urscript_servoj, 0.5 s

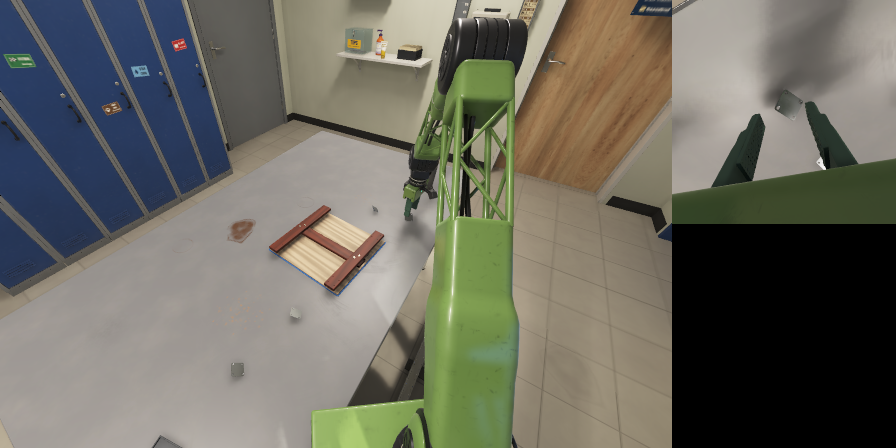R joints 14 47 100 0 33 121, 860 -198 37, -1 0 -100, -71 71 0, 54. Torso joints 580. Base. Head -5 42. Camera 23 187 748, 74 -7 -67, -9 -100 0
servoj([0.2436, 0.8159, 1.7475, -0.0008, 0.5796, 2.1128])
rq_move(123)
set_torso([0.580])
set_base([0.000, 0.000, 0.0000])
set_head([-0.0886, 0.7332])

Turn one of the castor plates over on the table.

servoj([0.2418, 0.8195, 1.7541, 0.0011, 0.5697, 2.1130])
set_base([0.000, 0.000, 0.0001])
set_head([-0.0862, 0.7344])
